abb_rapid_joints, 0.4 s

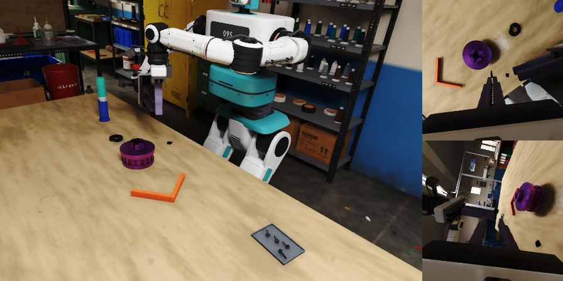R joints 22 60 -50 111 -19 30 -21, 434 -74 928, 32 95 -3, 2 -4 -100, 33. L joints 91 11 -85 85 -89 95 43, 459 1 929, 0 0 -100, -51 -86 0, 4. Torso joints 330. Base. Camera 1010 854 1337, -61 -64 -46, -74 67 6
T_ROB_R: MoveAbsJ [22.1,60.5,-50.3,110.8,-18.8,29.7,-21.2], vmax, fine, tool0;
T_ROB_R: g_MoveTo 33.0;
T_ROB_L: MoveAbsJ [91.2,11.4,-85.5,85.2,-89.0,94.9,43.4], vmax, fine, tool0;
T_ROB_L: g_MoveTo 3.6;
Set_torso [330.2];
Set_base [0.0,0.0,0.0];

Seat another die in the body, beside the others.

T_ROB_R: MoveAbsJ [37.6,67.3,-59.9,112.9,-33.3,32.6,-9.7], vmax, fine, tool0;
T_ROB_R: g_MoveTo 30.0;
T_ROB_L: MoveAbsJ [89.0,11.2,-87.2,72.5,-91.7,92.0,10.6], vmax, fine, tool0;
T_ROB_L: g_MoveTo 0.1;
Set_base [0.0,0.1,0.0];
